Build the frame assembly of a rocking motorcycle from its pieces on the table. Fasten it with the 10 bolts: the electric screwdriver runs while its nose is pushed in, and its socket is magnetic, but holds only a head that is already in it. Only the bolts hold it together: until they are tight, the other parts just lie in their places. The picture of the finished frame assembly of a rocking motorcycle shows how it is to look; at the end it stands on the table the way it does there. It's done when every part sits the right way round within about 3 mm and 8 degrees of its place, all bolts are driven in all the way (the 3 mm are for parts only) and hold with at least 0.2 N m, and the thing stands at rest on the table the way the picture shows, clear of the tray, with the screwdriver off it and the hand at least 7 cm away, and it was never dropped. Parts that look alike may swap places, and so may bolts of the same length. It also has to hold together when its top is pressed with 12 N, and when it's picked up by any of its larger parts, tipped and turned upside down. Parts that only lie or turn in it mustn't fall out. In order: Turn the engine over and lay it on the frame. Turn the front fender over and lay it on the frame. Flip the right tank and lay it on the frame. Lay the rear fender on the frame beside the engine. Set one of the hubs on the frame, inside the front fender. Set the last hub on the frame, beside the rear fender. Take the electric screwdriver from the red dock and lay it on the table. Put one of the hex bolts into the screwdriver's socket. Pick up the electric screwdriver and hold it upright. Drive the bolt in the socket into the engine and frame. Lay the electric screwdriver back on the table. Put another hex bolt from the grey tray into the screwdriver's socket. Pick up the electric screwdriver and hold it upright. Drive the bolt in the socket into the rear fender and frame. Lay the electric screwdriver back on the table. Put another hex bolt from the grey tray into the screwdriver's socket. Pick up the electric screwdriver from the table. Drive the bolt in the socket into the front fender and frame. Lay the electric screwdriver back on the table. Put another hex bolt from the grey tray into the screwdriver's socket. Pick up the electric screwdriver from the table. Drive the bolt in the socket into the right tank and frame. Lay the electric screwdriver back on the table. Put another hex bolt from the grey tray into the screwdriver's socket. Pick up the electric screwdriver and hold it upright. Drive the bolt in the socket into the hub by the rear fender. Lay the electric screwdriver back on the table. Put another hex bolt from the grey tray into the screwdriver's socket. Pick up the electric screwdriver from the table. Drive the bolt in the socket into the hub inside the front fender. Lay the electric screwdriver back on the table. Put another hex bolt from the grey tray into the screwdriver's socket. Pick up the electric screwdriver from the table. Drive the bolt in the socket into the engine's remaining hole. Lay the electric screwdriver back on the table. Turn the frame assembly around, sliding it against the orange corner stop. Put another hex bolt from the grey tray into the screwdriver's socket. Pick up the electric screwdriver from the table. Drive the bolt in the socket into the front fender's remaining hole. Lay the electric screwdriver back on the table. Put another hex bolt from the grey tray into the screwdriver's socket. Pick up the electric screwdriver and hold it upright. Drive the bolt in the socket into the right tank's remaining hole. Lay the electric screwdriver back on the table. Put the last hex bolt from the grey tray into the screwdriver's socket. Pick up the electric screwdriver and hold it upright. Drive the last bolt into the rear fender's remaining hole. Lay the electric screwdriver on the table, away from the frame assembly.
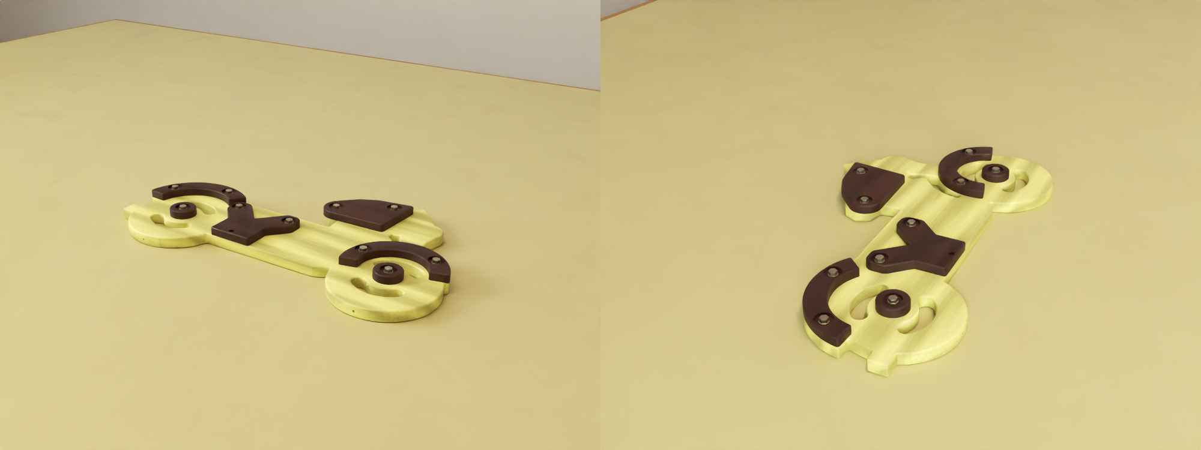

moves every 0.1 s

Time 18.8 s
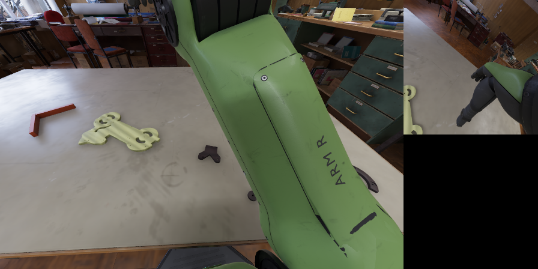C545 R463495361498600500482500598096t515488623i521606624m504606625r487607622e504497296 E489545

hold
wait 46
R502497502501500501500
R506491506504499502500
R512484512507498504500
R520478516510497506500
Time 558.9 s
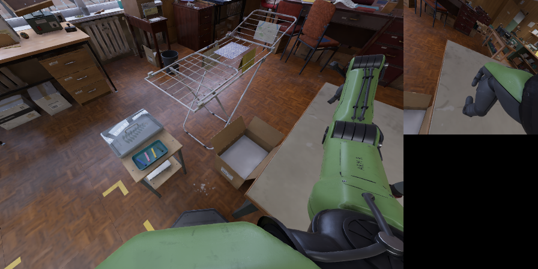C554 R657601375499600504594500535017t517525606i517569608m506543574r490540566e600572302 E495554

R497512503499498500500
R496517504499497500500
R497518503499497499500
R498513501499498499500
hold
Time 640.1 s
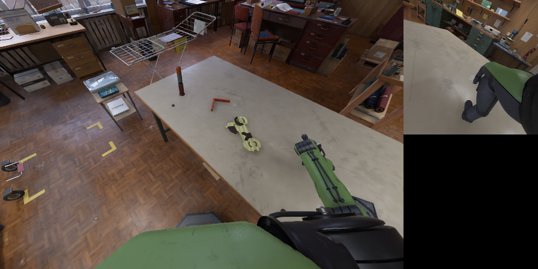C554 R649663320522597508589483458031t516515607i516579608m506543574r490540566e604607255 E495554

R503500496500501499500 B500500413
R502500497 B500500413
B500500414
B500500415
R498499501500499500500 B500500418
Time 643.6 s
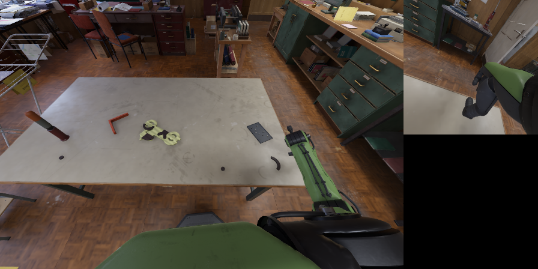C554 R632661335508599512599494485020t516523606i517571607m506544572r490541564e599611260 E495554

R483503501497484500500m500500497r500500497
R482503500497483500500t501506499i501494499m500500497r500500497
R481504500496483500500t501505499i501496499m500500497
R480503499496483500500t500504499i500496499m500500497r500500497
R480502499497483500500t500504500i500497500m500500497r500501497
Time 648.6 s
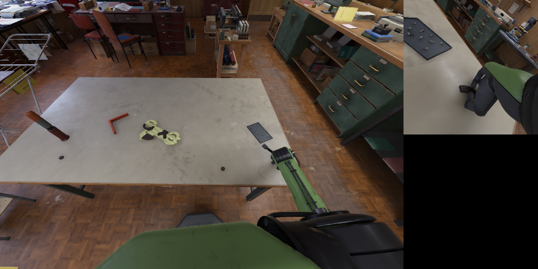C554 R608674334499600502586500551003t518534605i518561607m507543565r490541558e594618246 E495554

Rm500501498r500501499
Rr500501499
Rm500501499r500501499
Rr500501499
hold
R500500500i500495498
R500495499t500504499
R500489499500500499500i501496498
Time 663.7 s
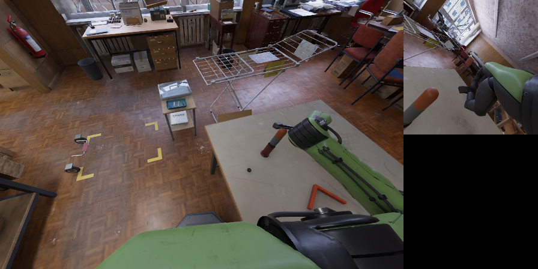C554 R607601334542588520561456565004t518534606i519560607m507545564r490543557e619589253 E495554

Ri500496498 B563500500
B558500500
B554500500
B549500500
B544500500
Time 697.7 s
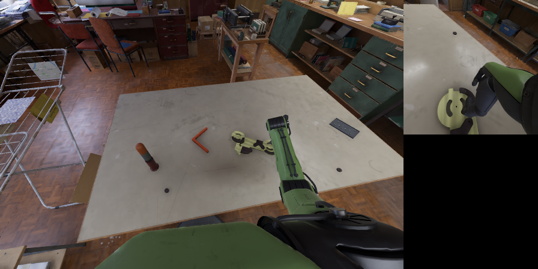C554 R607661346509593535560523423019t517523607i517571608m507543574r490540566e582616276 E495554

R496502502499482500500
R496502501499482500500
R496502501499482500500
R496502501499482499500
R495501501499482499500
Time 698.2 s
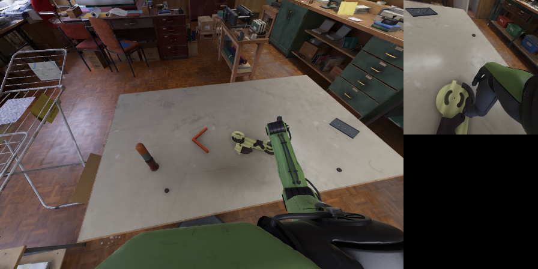C554 R605662347496594534583522449019t517523607i517571608m507543574r490540566e583618271 E495554

R494501500499482499500
R494501499499482498500
R495501499499482498500
R495500499499482498500
R494500499498482497500
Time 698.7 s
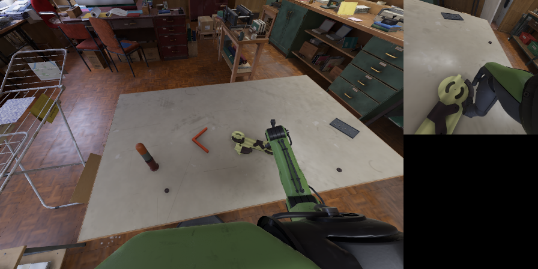C554 R602662347490595529595518475019t517523607i517571608m507543574r490540566e585620264 E495554

R494501499498482497500
R493501499499482497500
R493500498499482497500
R493500498499482496500
R493501497498482496500
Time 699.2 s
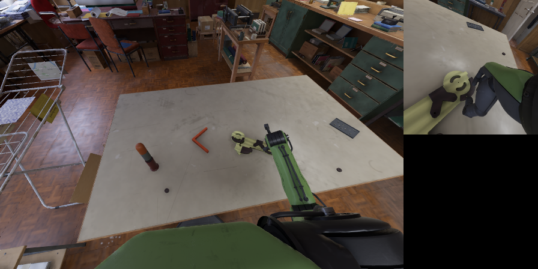C554 R599662345487596523599512507019t517523607i517571608m507543574r490540566e587620258 E495554

R493501498498482496500
R493501497499483496500
R493500497499483495500
R493501496498482495500
R493500497498482495500
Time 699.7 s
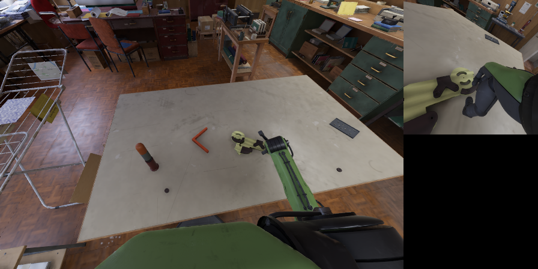C554 R595663343489598515591504541019t517523607i517571608m507543574r490540566e588621252 E495554

R492501497499483495500
R492500496499483495500
R492500495499483494500
R492500496499483494500
R492501496499483494500
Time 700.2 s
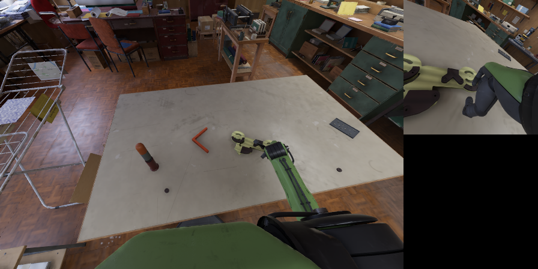C554 R592663341496599510574496567019t517523607i517571608m507543574r490540566e590620246 E495554

R492500495499483493500
R492500495499483493500
R491500495499483493500
R491500495499484493500
R491499495500484493500
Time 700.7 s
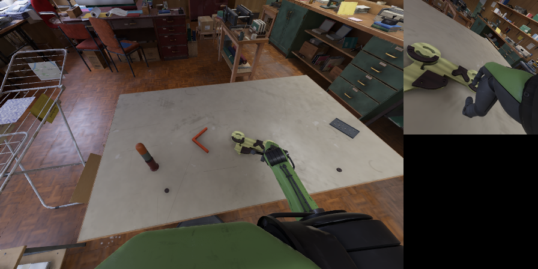C554 R588663339505600508552490585019t517523607i517571608m507543574r490540566e591620241 E495554

R491499495500483493500
R491500495500483492500
R491500495500484492500
R490500494500484492500
R490500494500484492500
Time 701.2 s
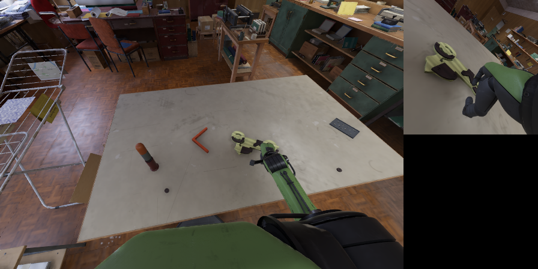C554 R584662336518598512519485597019t517523607i517571608m507543574r490540566e591619235 E495554

R490500494501484492500
R490500494501484492500
R490499494501484491500
R490499494501486492500
R491499495501488493500
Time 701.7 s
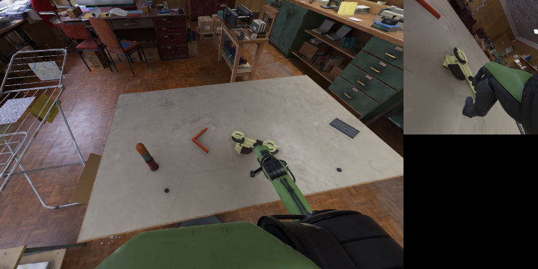C554 R579662333528594520489482598019t517523607i517571608m507543574r490540566e591619230 E495554

R494499496501491495500
hold
R499500499
hold
hold
hold
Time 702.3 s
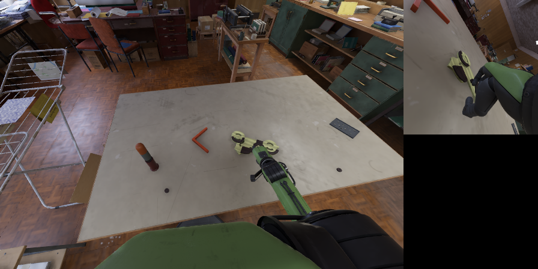C554 R578662332531592523481482596019t517523607i517571608m507543574r490540566e591618228 E495554

hold
B500500501
R498500501500499500500 B497500508
R492501505501498500500 B492500520
R484500509501497499500 B486500534
R477500511501496499500 B481499547
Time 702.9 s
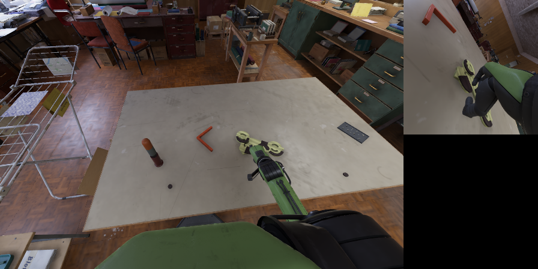C554 R573662334531592525478481596019t517523607i517571608m507543574r490540566e587621228 E495554

R474499512501495499500 B477499558
R474500512500495499500 B474498567
R478500510500496499500 B471498573
R482500508500497500500 B469498576
R488500504500498500500 B469498577
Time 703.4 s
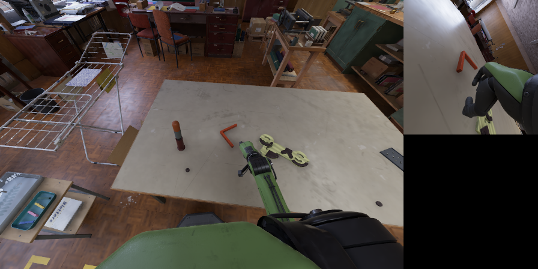C554 R562662340530591528471481594019t517523607i517571608m507543574r490540566e573628233 E495554

R493500502 B469498578
B470498574
R502500499 B473498567
R508500496500501500500 B476498559
R514500493500503500500 B481499548
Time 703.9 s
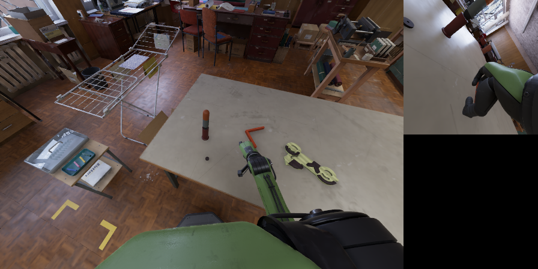C554 R563662339531591527471482594019t517523607i517571608m507543574r490540566e573628234 E495554

R519501491500504501500 B485499535
R523500489500504501500 B491499523
R525500488500504501500 B496500511
R522499490500504501500 B500500510
B500500522
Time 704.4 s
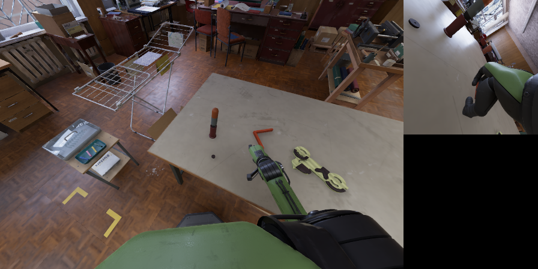C554 R574662334531592525478481596019t517523607i517571608m507543574r490540566e586622229 E495554

R494500504500499500500 B500500541
R479500512500496499500 B500500555
R472500515500495498500 B500500565
R475500513500496499500 B500500571
R482500508500497499500 B500500572
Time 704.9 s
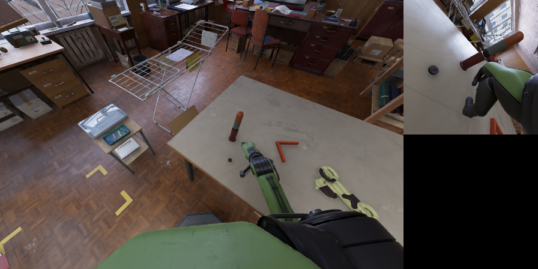C554 R565662339530591527472481594019t517523607i517571608m507543574r490540566e576627230 E495554

R491500503500498500500 B500500568
R499500500 B500500561
R508501495500501500500 B500500549
R517500491500503501500 B500500534
R524499487500505501500 B500500517
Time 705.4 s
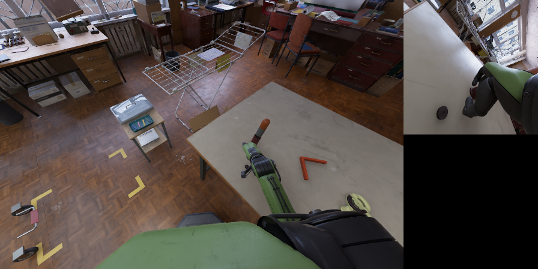C554 R568662337531591527474481595019t517523607i517571608m507543574r490540566e578626231 E495554

R529499485500505502500
R527499486500505501500
R519499490499504501500
R510500495
R503500498
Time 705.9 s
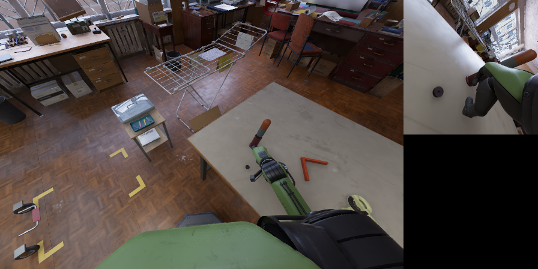C554 R578662332531592524480482596019t517523607i517571608m507543574r490540566e591619228 E495554

hold
hold
hold
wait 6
R499500499500498499500
R497500498501495497500
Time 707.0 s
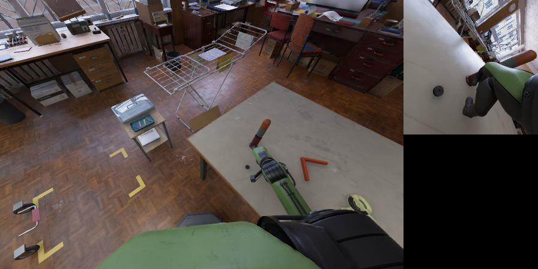C554 R578662332531592524478482596019t517523607i517571608m507543574r490540566e591618228 E495554

R494501497501491494500
R493501496501488491500
R492501495502487490500
R492501495502486490500
R492501495503486489500
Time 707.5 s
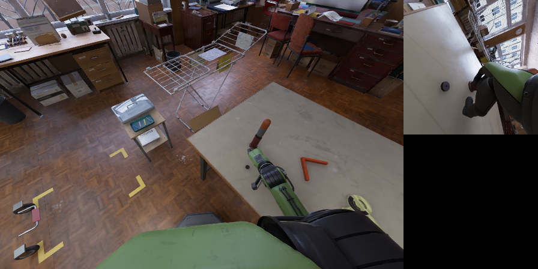C554 R574662330539585535455484588019t517523607i517571608m507543574r490540566e590619224 E495554

R492501494503486489500
R492501494503487489500
R492500495503487488500
R492501495504487488500
R491501494504487488500
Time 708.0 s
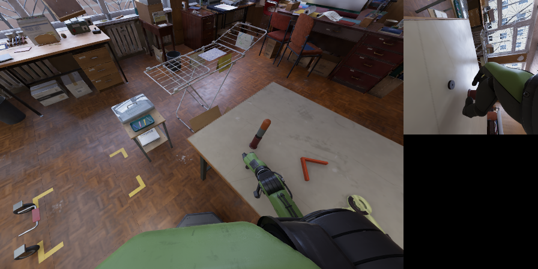C554 R570662328546573551433491574019t517523607i517571608m507543574r490540566e587619219 E495554

R492501494504488489500
R493501495504489489500
R494506496503492491500
R496511497502495494500
R497511498501498497500
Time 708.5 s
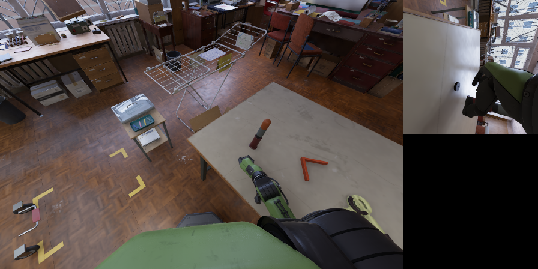C554 R568665326549562562422499563019t517523607i517571608m507543574r490540566e582620214 E495554

R499506499
hold
hold
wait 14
R498505497
R496512493500499500500
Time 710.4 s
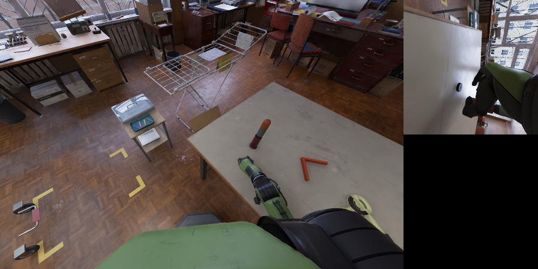C554 R567666326549562562422499562019t517523607i517571608m507543574r490540566e581620214 E495554

R496517493
R497516496
R498511498
R499504499500500500500
hold
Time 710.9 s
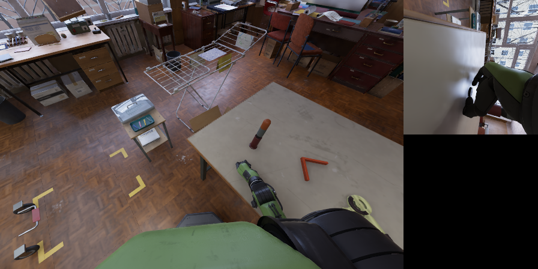C554 R566673324548562562422499562019t516523607i517571608m507543574r490540566e576622212 E495554

Rt501502500i500498500
R500500500t501505500i500495500
Rt500501500i500499500
Rt500503499i500498499m500500499r500500499
Rt501505498i501496498m500500497r500500497
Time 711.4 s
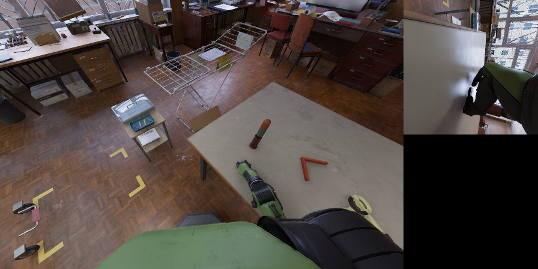C554 R566673324548562562422499562014t517527606i517568607m507543573r490540565e576622212 E495554

Rt501506498i501495498
Rt501505499i501496499m500500497r500500497
Rt500503499i500497499m500500497r500500497
Ri500497500m500500497
Rt500503499m500500497r500500497
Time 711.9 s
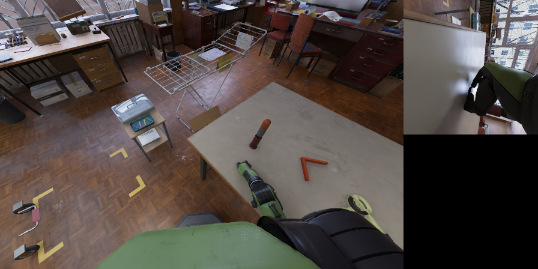C554 R566673324548562562422499562008t517531605i518564606m507543568r490540561e576622212 E495554

Rt501505499i501495499m500500497
Rm500500497r500501497
Rt501506498i501495498m500500497
Ri501494498r500501498
Rm500501498r500501498
hold
Rm500501499r500501499
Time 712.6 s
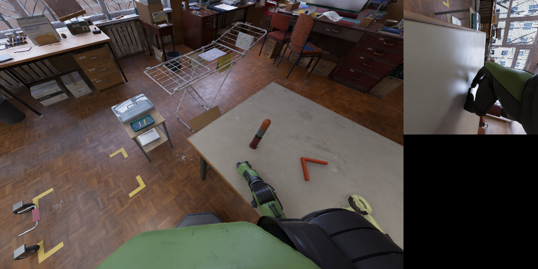C554 R566672324548562562422499562008t518531606i518564607m507545563r490543556e577622212 E495554

Rr500501500
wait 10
R500500500500501501500
R501497500500501503500
R501495500500503506500
R500495501499505509500
R500496501499507512500
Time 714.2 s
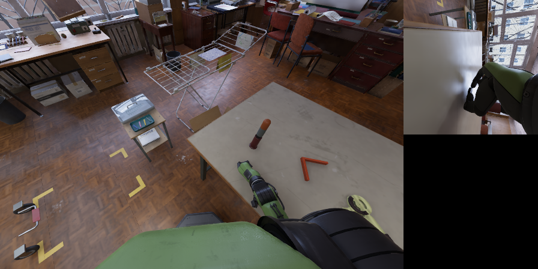C554 R566671323546566560425493565008t518531606i518564607m507545563r490543556e578621212 E495554

R501497501499508514500
R501498500498508515500
R501498500498509515500
R501498501498509515500
R501498501498509515500
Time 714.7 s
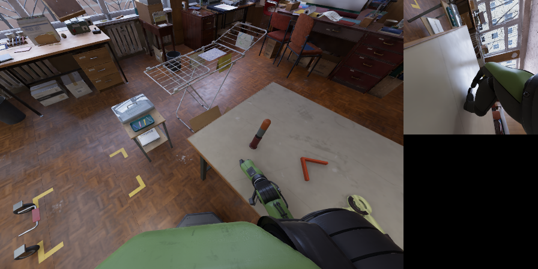C554 R566670323535579551440477576008t518531606i518563607m507545563r490543556e582620213 E495554

R501498501498509516500
R501499501498510516500
R501499501498510515500
R501499501498509515500
R501499500498509515500
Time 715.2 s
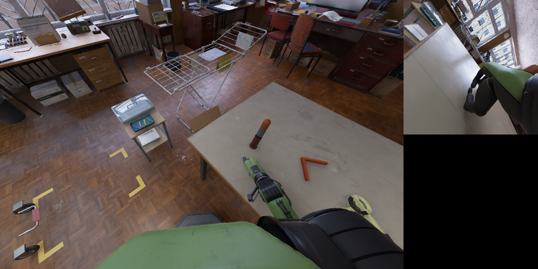C554 R566670323519588543462466586008t518531606i518563607m507545563r490543556e585618214 E495554

R501500500497510514500
R501500500497510514500
R501499501498510515500
R501499500498510515500
R501500500498510514500
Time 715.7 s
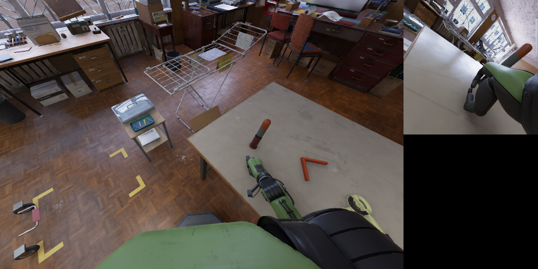C554 R566670323502593537488464592008t518531606i518563607m507545563r490543556e588617215 E495554

R501500500498511514500
R501500501498511515500
R501500501498511514500
R501500500498511514500
R501500500498511514500t500506498
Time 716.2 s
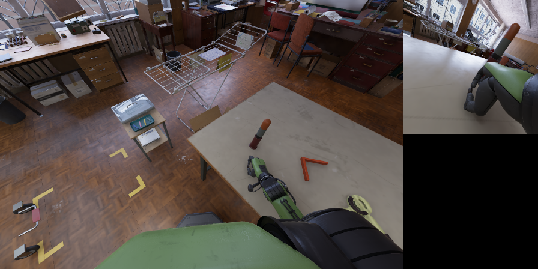C554 R566670323485593534512468594008t518531606i518563607m507545563r490543556e590616216 E495554

R501500500498511514500
R500501500498511514500
R500501500498511514500t500507497
R500501499498511514500
R501500499498511514500
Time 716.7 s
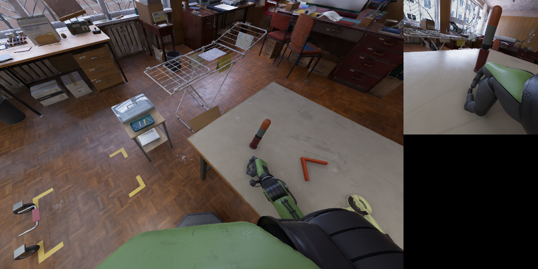C554 R566670323467588535540479589008t517531607i518563607m507545563r490543556e590616216 E495554

R501501500498511513500
R500501500498512513500
R500501500498511513500
R500501500499510512500
R500501499499509510500t501507497
